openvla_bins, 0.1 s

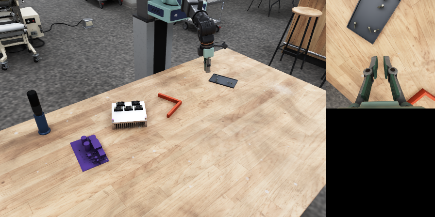R 240 -215 1327, 12 78 62, 15 60 -78, 13. Base. Camera 723, 4 -79 -61

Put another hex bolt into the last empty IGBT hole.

140 127 136 126 113 128 36 128 128 128
